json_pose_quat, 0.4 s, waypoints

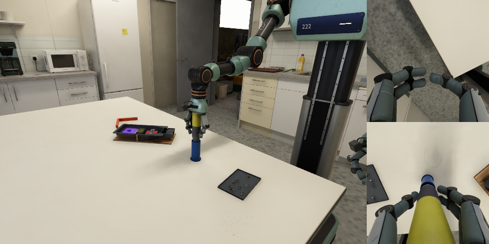R 611 -231 889, 3 -2 -100, 0 -100 2, 36, tips 0 -26 146, 12 26 147, -12 26 146. L 456 290 872, 0 -2 -100, -56 -83 1, 5, tips 0 12 130, 12 -11 130, -12 -10 131. Base. Camera 1138 337 1221, -59 -73 -35, -78 63 0
{"right": {"position": [0.611, -0.231, 0.889], "rotation": [0.008, 1.000, -0.001, 0.015], "gripper": 0.036, "thumb": [0.000, -0.026, 0.146], "index": [0.012, 0.026, 0.147], "middle": [-0.012, 0.026, 0.146]}, "left": {"position": [0.456, 0.290, 0.872], "rotation": [0.008, 0.955, -0.295, 0.001], "gripper": 0.005, "thumb": [0.000, 0.012, 0.130], "index": [0.012, -0.011, 0.130], "middle": [-0.012, -0.010, 0.131]}, "base": [0.000, 0.000, 0.000]}

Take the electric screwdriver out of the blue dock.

{"right": {"position": [0.611, -0.231, 0.890], "gripper": 0.017, "thumb": [0.000, -0.020, 0.144], "index": [0.012, 0.022, 0.146], "middle": [-0.012, 0.022, 0.146]}, "left": {"position": [0.456, 0.289, 0.872], "gripper": 0.006, "index": [0.012, -0.012, 0.131], "middle": [-0.012, -0.011, 0.130]}}
